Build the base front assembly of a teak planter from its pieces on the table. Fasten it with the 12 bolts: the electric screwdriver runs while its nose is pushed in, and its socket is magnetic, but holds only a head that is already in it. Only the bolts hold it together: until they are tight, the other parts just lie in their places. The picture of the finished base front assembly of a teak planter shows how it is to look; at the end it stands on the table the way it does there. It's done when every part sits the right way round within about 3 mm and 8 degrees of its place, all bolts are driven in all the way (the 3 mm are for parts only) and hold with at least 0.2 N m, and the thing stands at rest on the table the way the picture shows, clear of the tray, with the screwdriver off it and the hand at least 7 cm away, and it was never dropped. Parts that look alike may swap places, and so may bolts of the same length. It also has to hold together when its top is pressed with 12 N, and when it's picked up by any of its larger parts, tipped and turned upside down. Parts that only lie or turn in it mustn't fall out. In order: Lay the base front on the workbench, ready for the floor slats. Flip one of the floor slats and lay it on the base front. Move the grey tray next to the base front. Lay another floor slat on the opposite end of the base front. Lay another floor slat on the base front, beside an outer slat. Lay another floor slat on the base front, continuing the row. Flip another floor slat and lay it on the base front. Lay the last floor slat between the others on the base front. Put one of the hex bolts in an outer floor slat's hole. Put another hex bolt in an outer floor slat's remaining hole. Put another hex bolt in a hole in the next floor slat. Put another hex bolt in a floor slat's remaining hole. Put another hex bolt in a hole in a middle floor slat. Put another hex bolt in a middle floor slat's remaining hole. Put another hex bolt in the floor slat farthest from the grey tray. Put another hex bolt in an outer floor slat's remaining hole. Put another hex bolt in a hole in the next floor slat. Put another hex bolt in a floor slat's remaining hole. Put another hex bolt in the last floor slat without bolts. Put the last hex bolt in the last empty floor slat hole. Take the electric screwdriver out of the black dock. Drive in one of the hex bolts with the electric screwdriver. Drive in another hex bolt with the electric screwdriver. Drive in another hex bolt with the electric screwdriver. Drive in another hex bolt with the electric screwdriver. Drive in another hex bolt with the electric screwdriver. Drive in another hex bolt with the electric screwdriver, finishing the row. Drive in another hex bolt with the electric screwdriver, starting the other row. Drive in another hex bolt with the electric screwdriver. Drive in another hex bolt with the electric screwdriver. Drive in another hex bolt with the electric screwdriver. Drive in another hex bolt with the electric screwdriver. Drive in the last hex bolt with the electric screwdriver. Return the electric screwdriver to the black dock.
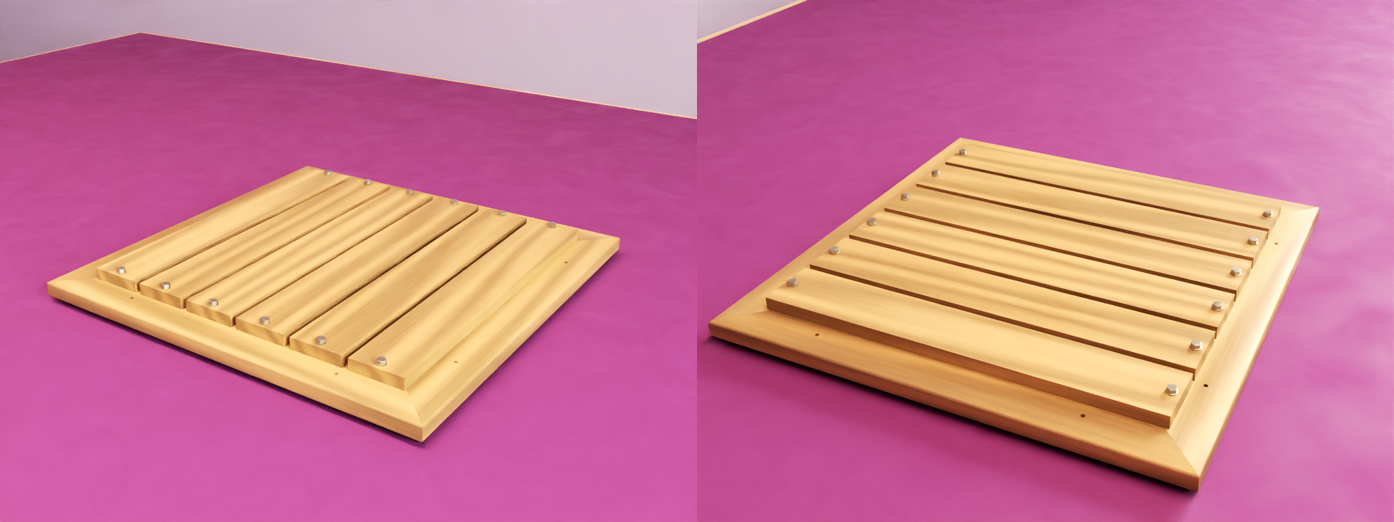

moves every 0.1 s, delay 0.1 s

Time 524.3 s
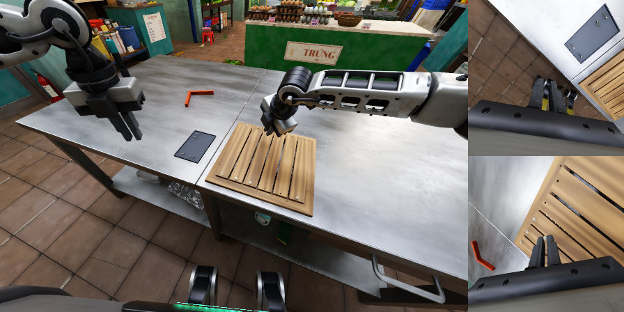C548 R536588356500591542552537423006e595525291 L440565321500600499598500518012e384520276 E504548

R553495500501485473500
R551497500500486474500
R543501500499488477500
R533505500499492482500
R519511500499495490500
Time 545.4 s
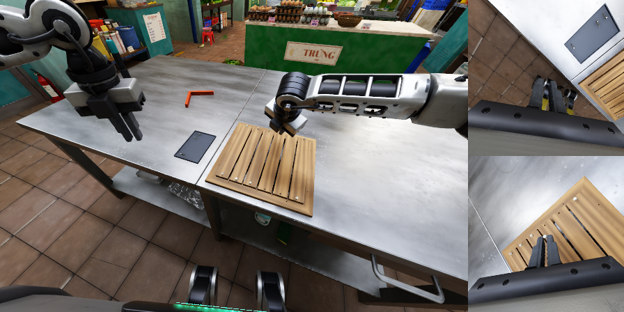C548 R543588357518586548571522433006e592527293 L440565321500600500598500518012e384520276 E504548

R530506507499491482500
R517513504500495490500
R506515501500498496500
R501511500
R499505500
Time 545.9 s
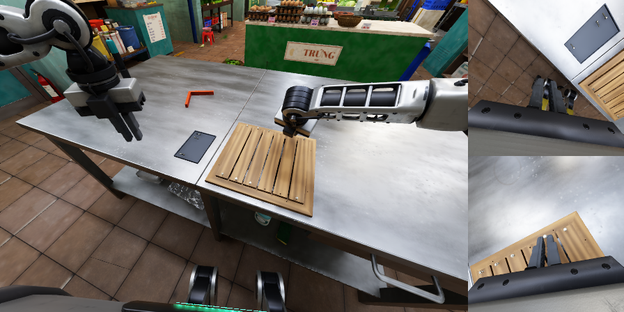C548 R554593359531581550581504442006e593527292 L440565321500600500598500518012e384520276 E504548

hold
R500501500
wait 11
R500501499
R500502499
R500504499
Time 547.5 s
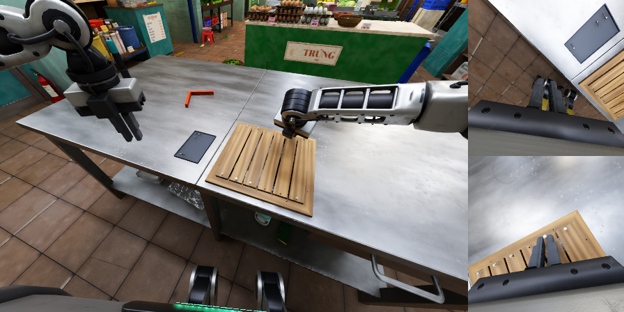C548 R554594359531581550581505442006e593528292 L440565321500600500598500518012e384520276 E504548

R499506500
R499506500
R499505500
R500503500
R500503499
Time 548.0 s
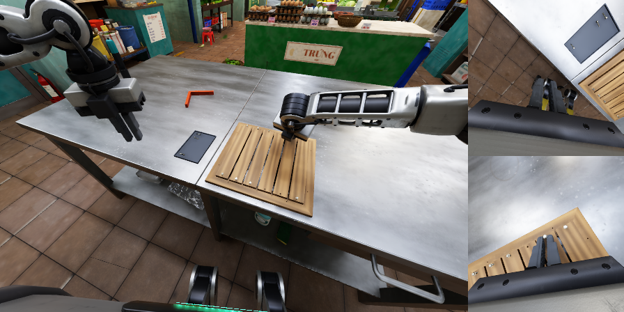C548 R554596359531581550581505442006e593529292 L440565321500600500598500518012e384520276 E504548

R500504499
hold
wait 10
R500503500
hold
R501503499
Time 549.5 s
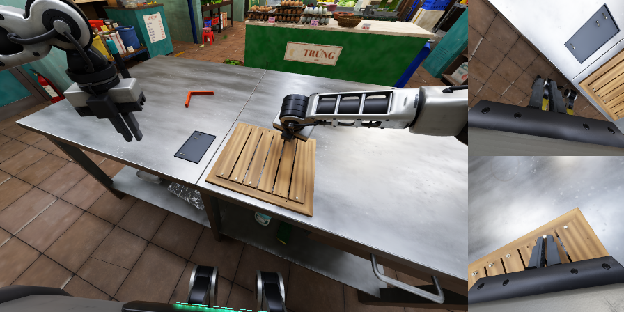C548 R554596359531581550581505442006e593529292 L440565321500600500598500518012e384520277 E504548

hold
hold
R500502498
R499500499
R499501499
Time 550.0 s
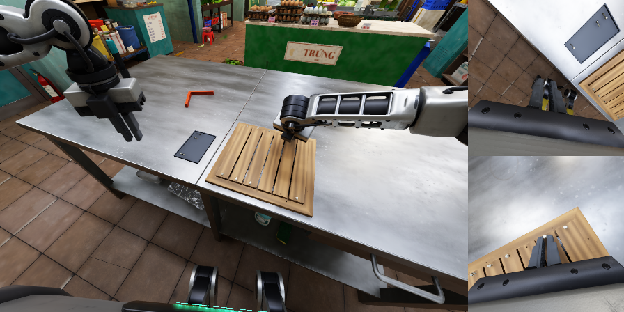C548 R554597359531581550581505442006e593529292 L440565321500600499598500518012e384520276 E504548

R499502500
R499503500499499501500
hold
R500503499
hold
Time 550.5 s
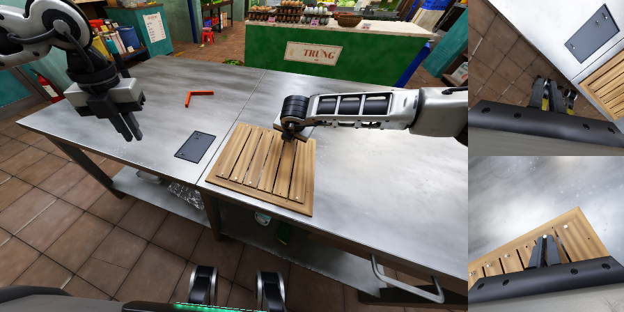C548 R554597359530581550582505442006e593530292 L440565321500600500598500518012e384520276 E504548

R500504499
R500504499499500501500
R500504499498500501500
R500503499
hold
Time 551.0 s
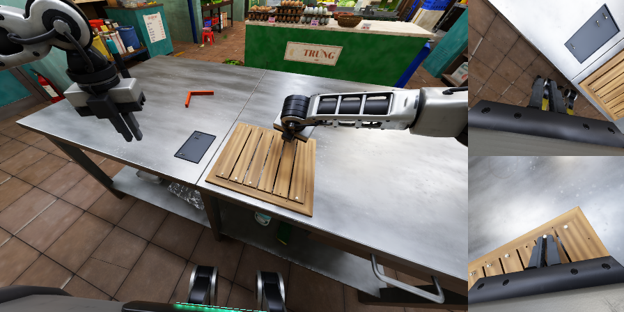C548 R554597359530582549582505442006e593530292 L440565321500600500598500518012e384520277 E504548

hold
R499503498
R499503499
R500503500
hold
R500503499
R501503499
R501503498
R501502498
R501503497
R500503497
hold
R499503496
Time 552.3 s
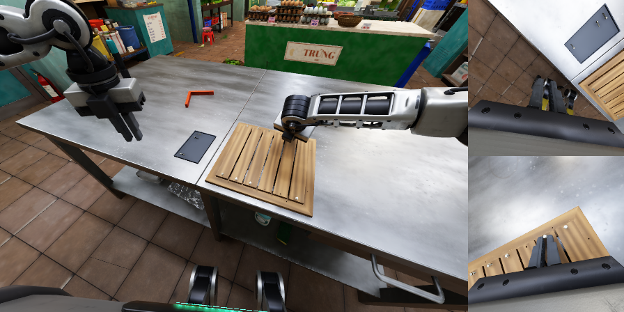C548 R554597359529582549582505443006e594529292 L440565321500600500598500518012e384520276 E504548

R498503496
R498503497
R498503499
hold
R499503500
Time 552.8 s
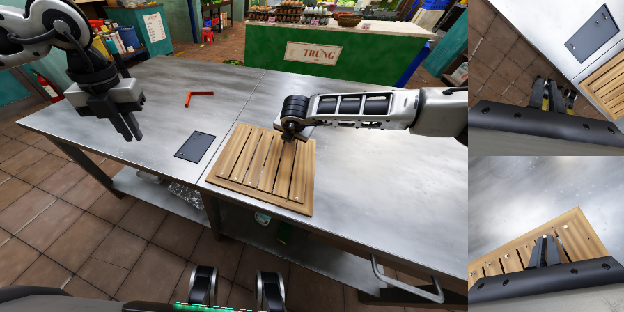C548 R554597359530582549582505442006e593530292 L440565321500600500598500518012e384520277 E504548

R499503501
R500503501
hold
hold
hold
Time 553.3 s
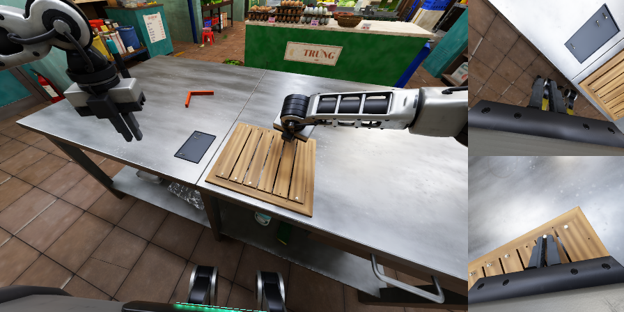C548 R554597359530582549582505442006e593530292 L440565321500600500598500518012e384520277 E504548

R500502502
R501502503
hold
hold
R502502503
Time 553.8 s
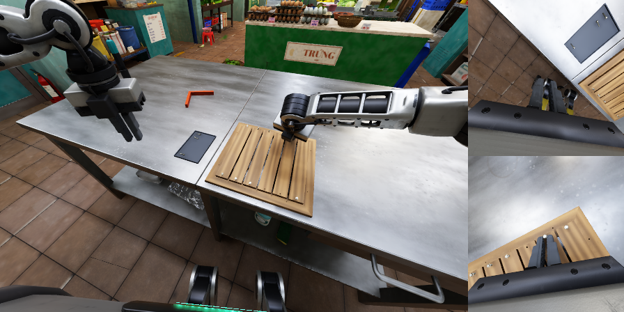C548 R554597359530582548581504442006e593530292 L440565321500600500598500518012e384520277 E504548

R503502504
R504502503
R500501500500500500500
hold
hold
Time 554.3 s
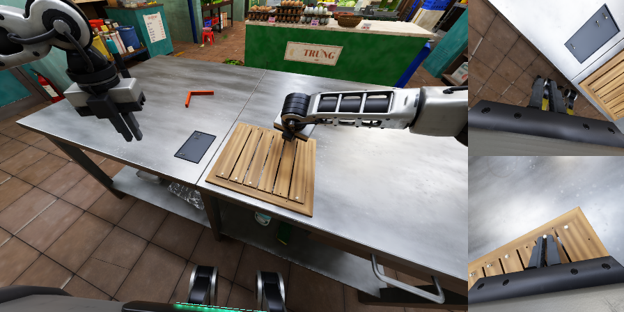C548 R554597359529583548582504442006e593529292 L440565321500600500598500518012e384520276 E504548

hold
hold
hold
hold
R500501500500500500506
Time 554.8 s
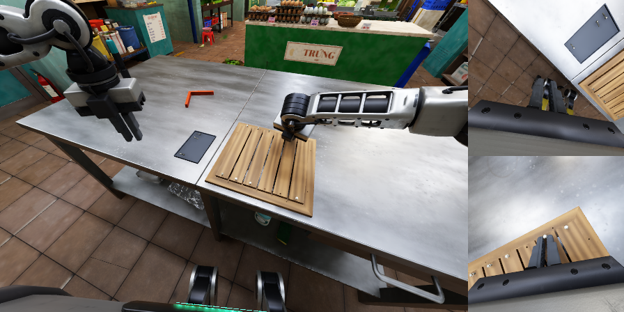C548 R554597359530583548582504442006e593529292 L440565321500600500598500518012e384520276 E504548

hold
hold
hold
hold
hold
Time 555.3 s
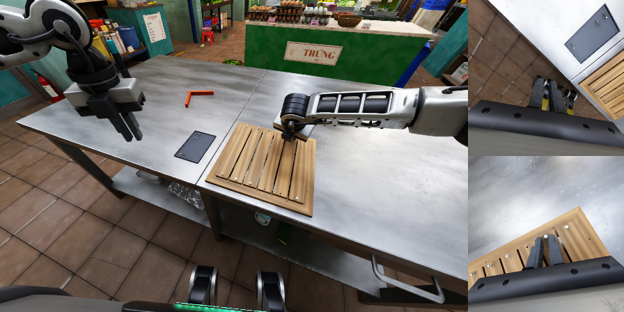C548 R554597359530582548582505442012e593529292 L440565321500600500598500518012e384520276 E504548

hold
hold
hold
hold
hold
